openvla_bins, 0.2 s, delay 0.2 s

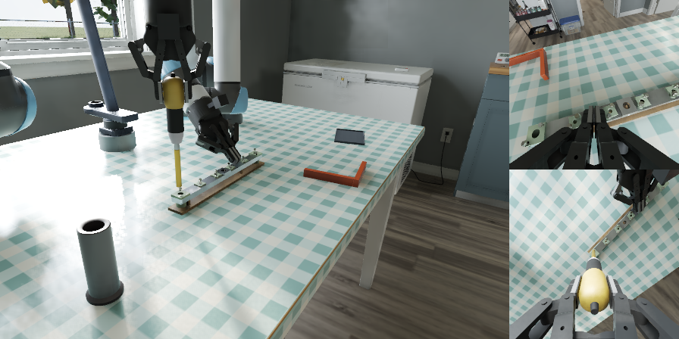R -142 -142 599, -2 92 38, 98 -6 20, 36. L -54 -38 822, 56 80 -22, -72 35 -60, 2. Camera 342, 3 -92 -39

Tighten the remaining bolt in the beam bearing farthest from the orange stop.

128 128 128 128 128 128 73 128 128 128 128 128 128 18
